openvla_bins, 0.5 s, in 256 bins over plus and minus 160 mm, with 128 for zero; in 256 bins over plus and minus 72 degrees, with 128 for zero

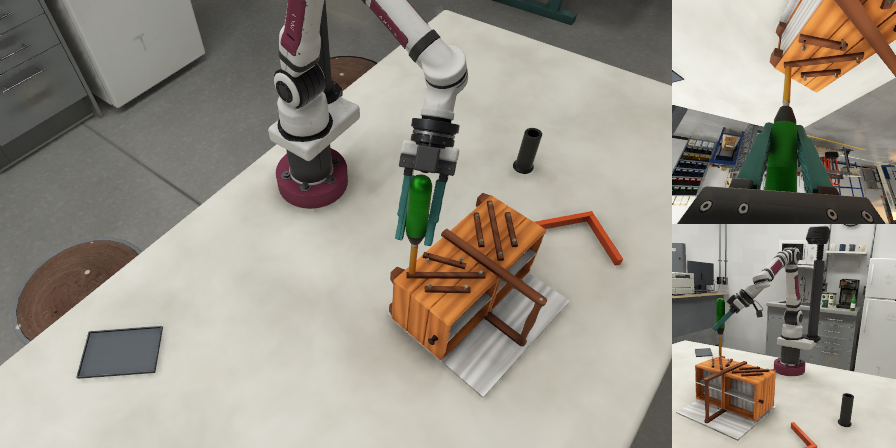R 120 16 796, -16 97 18, 95 19 -23, 32. Camera 921, -6 -63 -78

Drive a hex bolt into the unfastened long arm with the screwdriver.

128 128 128 128 128 128 5
